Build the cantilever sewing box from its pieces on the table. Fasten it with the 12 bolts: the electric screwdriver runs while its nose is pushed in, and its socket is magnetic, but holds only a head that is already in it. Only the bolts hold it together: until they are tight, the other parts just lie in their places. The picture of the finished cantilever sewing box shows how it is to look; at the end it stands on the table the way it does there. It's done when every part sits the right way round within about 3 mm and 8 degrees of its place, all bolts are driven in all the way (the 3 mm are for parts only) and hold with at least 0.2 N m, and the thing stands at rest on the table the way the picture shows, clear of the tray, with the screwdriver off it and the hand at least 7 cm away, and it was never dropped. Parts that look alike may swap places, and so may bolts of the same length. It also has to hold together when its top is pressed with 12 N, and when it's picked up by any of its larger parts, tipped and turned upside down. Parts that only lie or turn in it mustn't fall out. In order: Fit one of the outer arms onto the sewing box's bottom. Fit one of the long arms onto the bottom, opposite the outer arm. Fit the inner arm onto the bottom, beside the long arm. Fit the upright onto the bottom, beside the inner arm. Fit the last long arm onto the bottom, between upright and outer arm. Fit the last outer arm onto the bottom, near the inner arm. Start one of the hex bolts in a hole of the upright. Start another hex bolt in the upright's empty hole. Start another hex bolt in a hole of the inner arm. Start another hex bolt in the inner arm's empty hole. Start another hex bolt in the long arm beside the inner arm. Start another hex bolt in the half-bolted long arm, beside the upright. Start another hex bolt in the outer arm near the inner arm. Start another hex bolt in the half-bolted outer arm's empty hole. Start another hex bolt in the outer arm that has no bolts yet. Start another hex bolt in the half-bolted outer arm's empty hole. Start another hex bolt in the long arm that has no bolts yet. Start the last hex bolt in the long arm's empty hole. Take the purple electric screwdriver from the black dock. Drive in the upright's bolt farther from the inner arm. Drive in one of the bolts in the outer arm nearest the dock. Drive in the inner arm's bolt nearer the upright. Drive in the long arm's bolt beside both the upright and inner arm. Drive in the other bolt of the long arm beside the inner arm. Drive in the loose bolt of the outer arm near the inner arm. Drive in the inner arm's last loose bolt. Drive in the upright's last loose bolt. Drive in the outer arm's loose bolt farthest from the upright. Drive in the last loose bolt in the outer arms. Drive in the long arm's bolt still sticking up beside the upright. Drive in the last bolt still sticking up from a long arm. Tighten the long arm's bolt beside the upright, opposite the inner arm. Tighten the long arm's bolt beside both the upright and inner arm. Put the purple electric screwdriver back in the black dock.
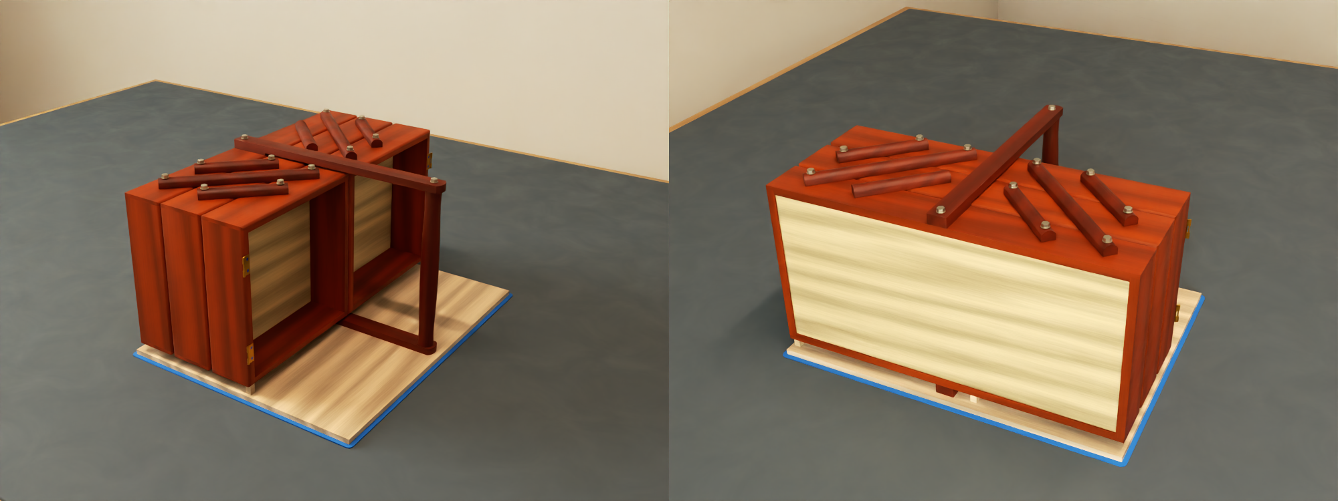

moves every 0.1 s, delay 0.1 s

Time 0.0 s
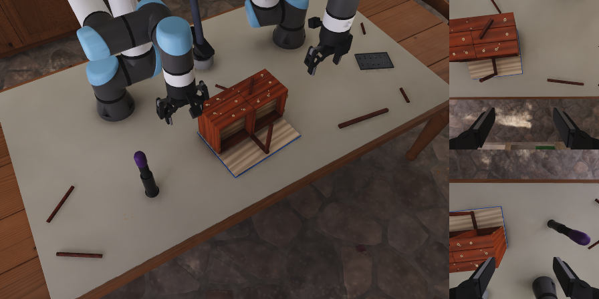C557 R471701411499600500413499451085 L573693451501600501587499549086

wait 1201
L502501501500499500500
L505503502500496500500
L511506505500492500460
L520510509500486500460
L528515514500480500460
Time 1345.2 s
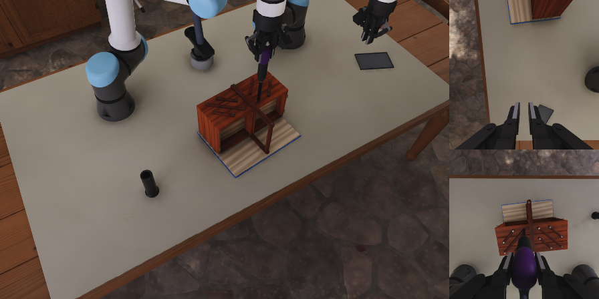C557 R529686457500600500413500450035 L619702495500600501451500587014

hold
hold
R500503500
hold
hold
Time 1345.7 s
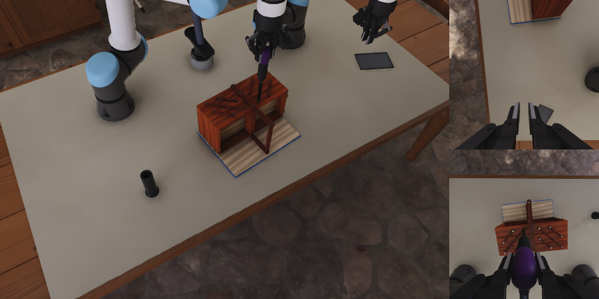C557 R529686457500600500413499450035 L619702495500600501451500587014

R500501500
R500499500
R500499500
R500499500
hold
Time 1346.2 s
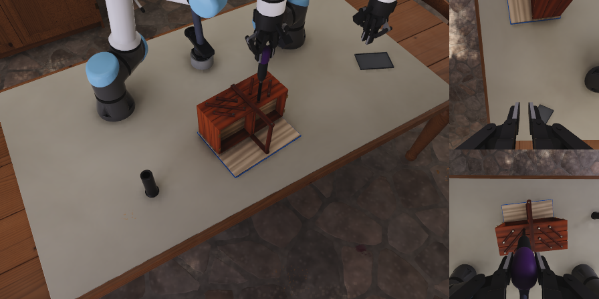C557 R529686457500600500413499450035 L619702495500600501451500587014

hold
hold
hold
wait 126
R500499500
R500496500
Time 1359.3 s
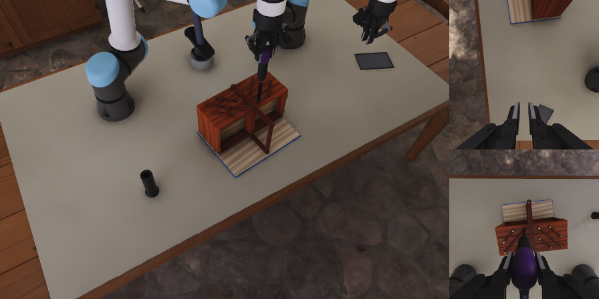C557 R529686457500600500413499450035 L619702495500600501451500587014

R500493500
R500487501
R500486505
R502488515
R504492526
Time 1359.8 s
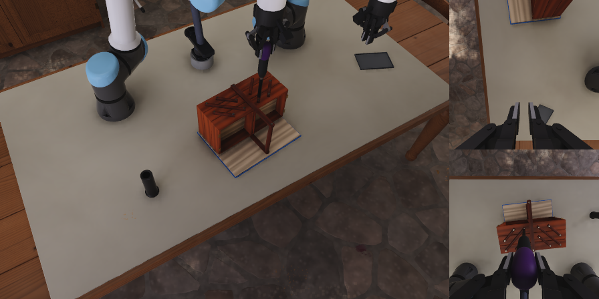C557 R529681458500600500413500451035 L619702495500600501451500587014

R506496535
R507499540
R507500543501500500500
R506499542
R505500535
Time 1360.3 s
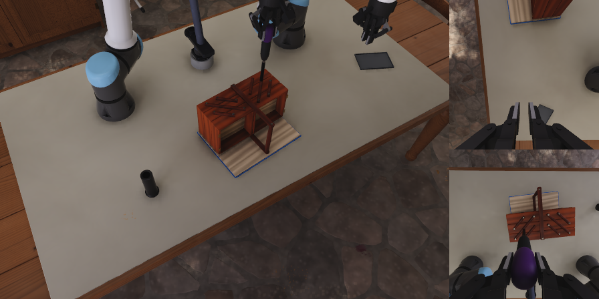C557 R532680479499600499413499451035 L619702495500600501451500587014

R504502527
R503504515
R501504507
R500504502
hold
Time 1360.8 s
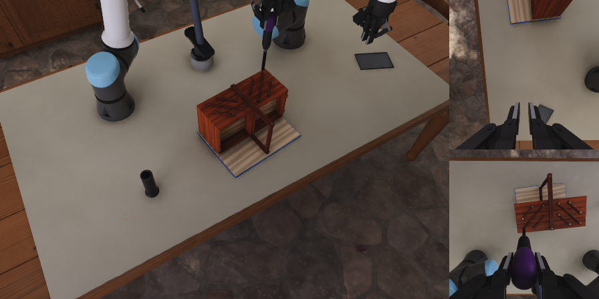C557 R534682489500600500413500451035 L619702495500600501451500587014

R500501500
hold
hold
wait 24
R500499499
hold
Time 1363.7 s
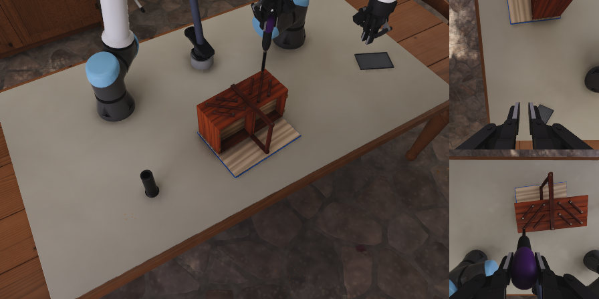C557 R534683489500600500413500451035 L619702495500600501451500587014

hold
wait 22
R500501500
R500503500
R500504500
R500504500
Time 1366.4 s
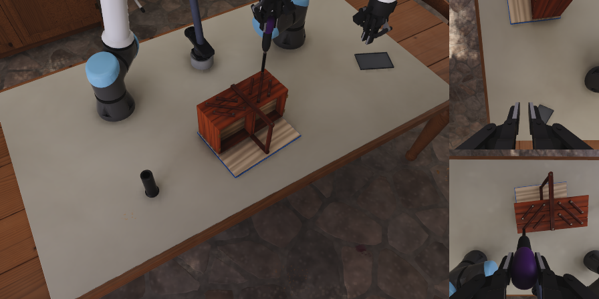C557 R534684489500600500413500451035 L619702495500600501451500587014

R500505500
R500506500
hold
R500503500
hold
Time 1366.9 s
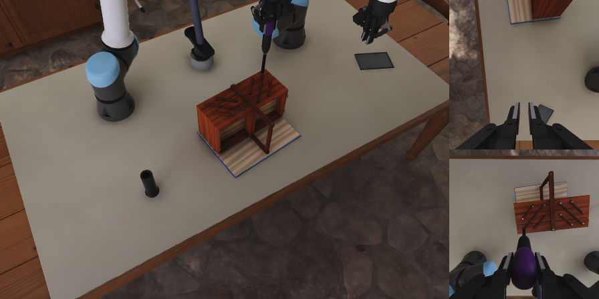C557 R534685489500600500413500450035 L619702495500600501451500587014

R500504500
hold
R500504500
hold
hold
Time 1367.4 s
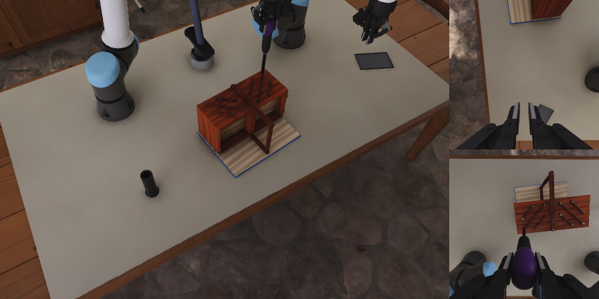C557 R534685489500600500413500450035 L619702495500600501451500587014

hold
R500504500
hold
hold
R500504500
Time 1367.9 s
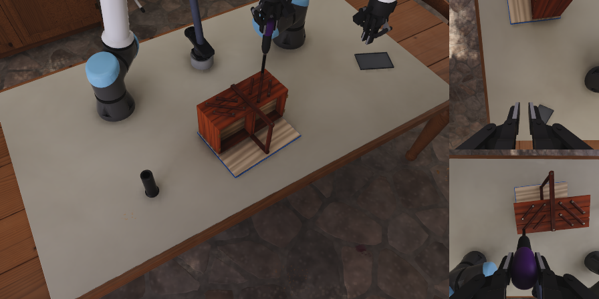C557 R534686489500600500413500450035 L619702495500600501451500587014

hold
hold
hold
R500504500
hold
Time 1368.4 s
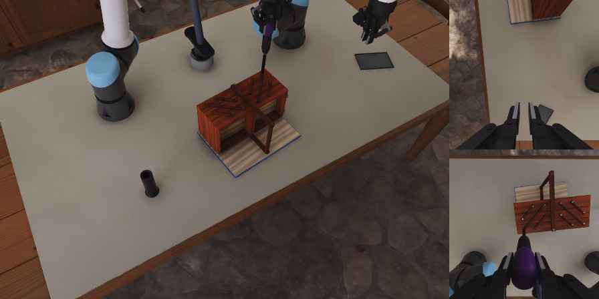C557 R534686488500600500413500450035 L619702495500600501451500587014

hold
R500504500
hold
hold
hold
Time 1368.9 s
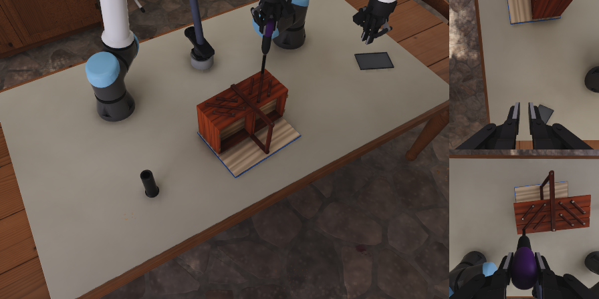C557 R534686488500600500413500450035 L619702495500600501451500587014

R500504500
hold
R500504500
hold
hold
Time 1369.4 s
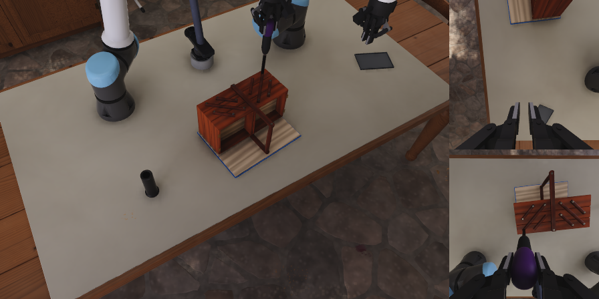C557 R534686488500600500413500450035 L619702495500600501451500587014

R500504500
hold
R500504500
hold
hold
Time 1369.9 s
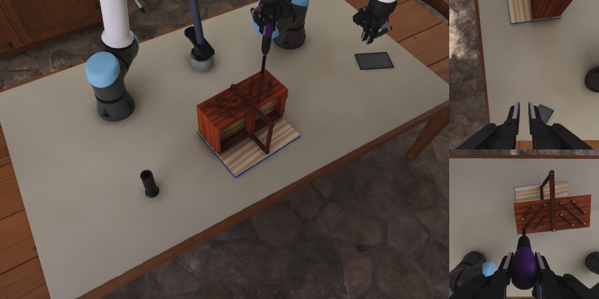C557 R534686488500600500413500450035 L619702495500600501451500587014

R500505500
hold
hold
hold
hold
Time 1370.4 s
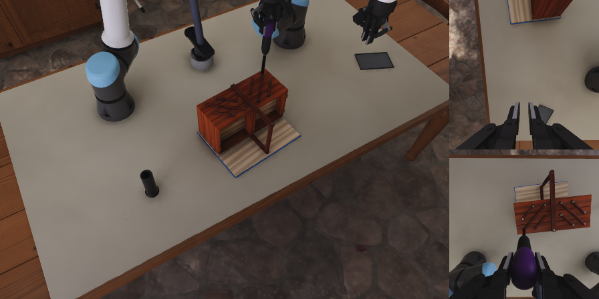C557 R534687488500600500413500450035 L619702495500600501451500587014

hold
hold
hold
hold
hold
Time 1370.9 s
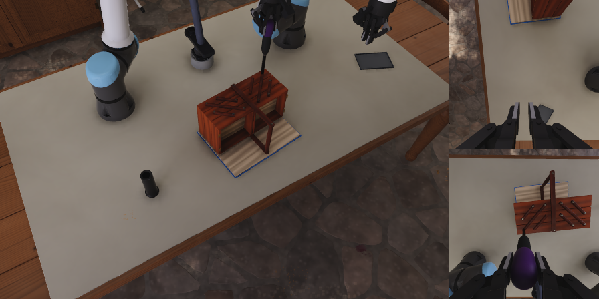C557 R534687489500600500413500450035 L619702495500600501451500587014

R500505500
hold
hold
hold
hold
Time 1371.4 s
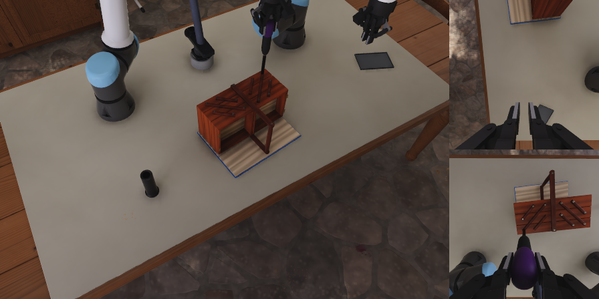C557 R534687489500600500413500450035 L619702495500600501451500587014

hold
hold
hold
hold
hold
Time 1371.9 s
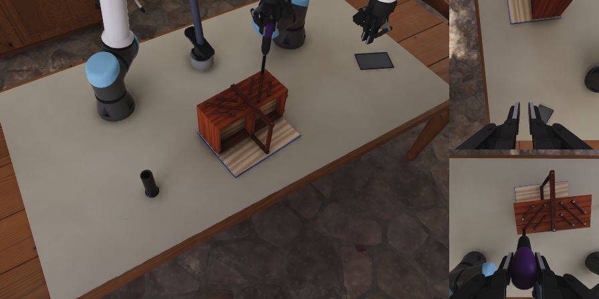C557 R534687489500600500413500450035 L619702495500600501451500587014

hold
hold
hold
hold
hold
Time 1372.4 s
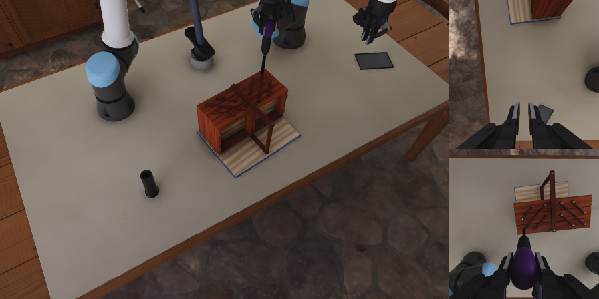C557 R534687489500600500413500450035 L619702495500600501451500587014

hold
hold
hold
hold
hold
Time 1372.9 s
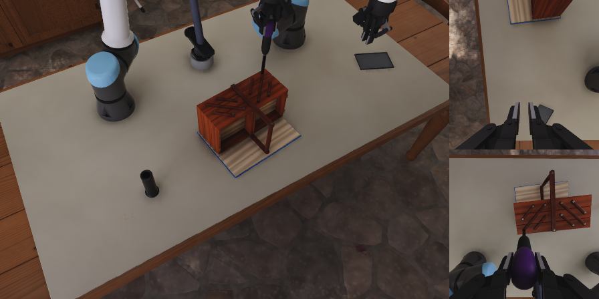C557 R534687489500600500413500450035 L619702495500600501451500587014

hold
hold
hold
hold
hold
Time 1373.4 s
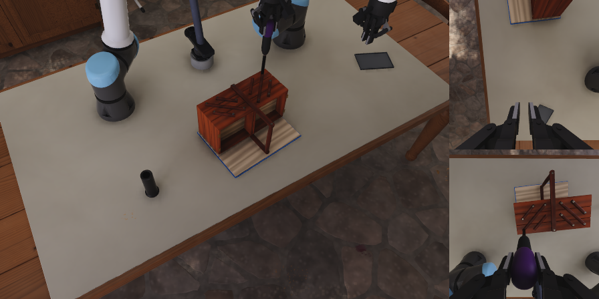C557 R534687489500600500413500450035 L619702495500600501451500587014

hold
hold
hold
hold
hold
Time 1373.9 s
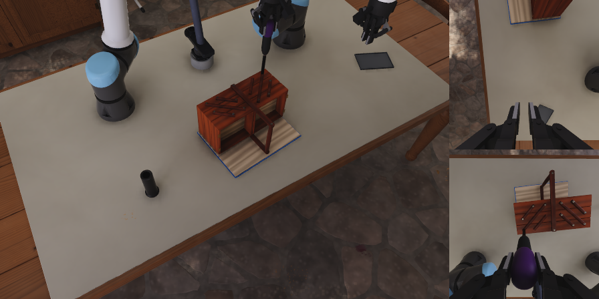C557 R534687489500600500413500450035 L619702495500600501451500587014

hold
hold
hold
hold
hold
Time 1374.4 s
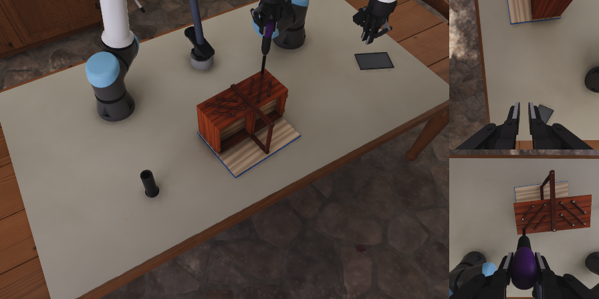C557 R534687489500600500413500450035 L619702495500600501451500587014

hold
hold
hold
hold
hold
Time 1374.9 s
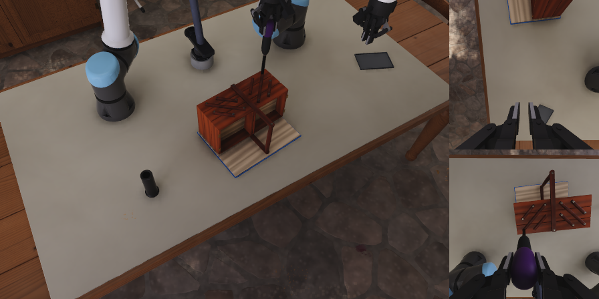C557 R534687489500600500413500450035 L619702495500600501451500587014

hold
hold
R500502500
R500499500
R500495499
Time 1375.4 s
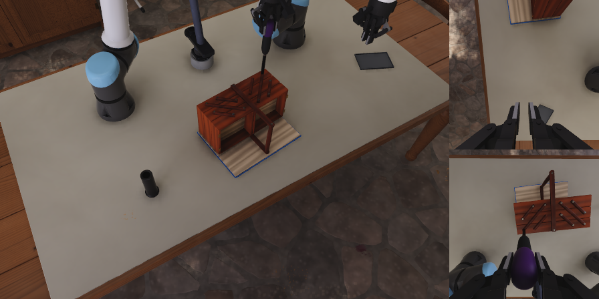C557 R534686488500600500413500450035 L619702495500600501451500587014

R500490498
R498487490
R496489479
R495494468
R494496461
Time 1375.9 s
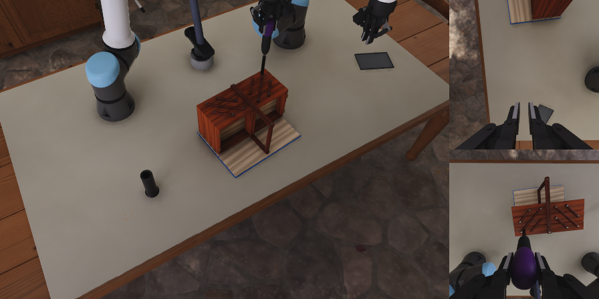C557 R532682480500600500413500450035 L619702495500600501451500587014

R493498458
R494499458
R495500461
R495501468
R497503480499500500500
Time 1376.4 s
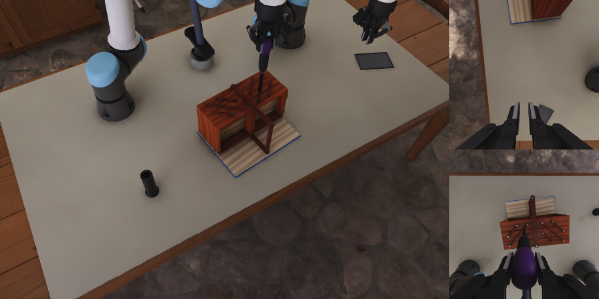C557 R529682458500600501413500451035 L619702495500600501451500587014

R499505490
R500505497
R500503499
R500501500
hold
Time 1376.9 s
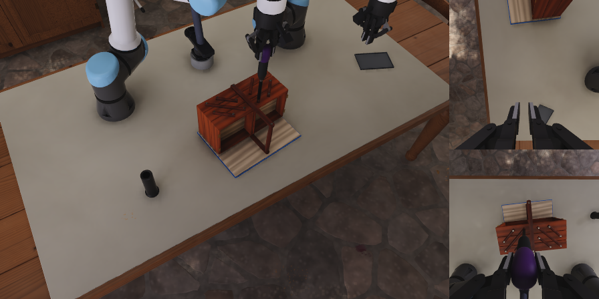C557 R529684457500600500413500450035 L619702495500600501451500587014

hold
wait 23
R500501500
R500504500
R500505500
R500504500
